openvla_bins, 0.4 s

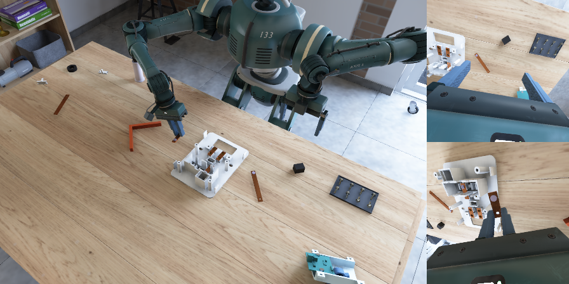R -127 -35 1257, 27 76 59, -85 -10 52, 15. L 271 -58 1071, 0 67 75, 82 43 -38, 110. Base. Camera 1027, 0 -66 -75

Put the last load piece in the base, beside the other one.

177 160 111 126 154 132 0 128 128 128 128 128 128 255 128 128 128
